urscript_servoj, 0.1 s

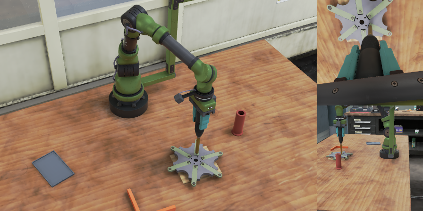R joints 17 18 41 97 -36 81 -87, 391 109 201, 1 0 -100, -100 0 -1, 36. Camera 1294 -541 1290, -65 35 -68, 45 89 3
servoj([0.3025, 0.3214, 0.7072, 1.6938, -0.6302, 1.4201, -1.5159])
rq_move(158)

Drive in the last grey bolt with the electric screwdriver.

servoj([0.2996, 0.3284, 0.7053, 1.6979, -0.6324, 1.4185, -1.5117])
rq_move(187)
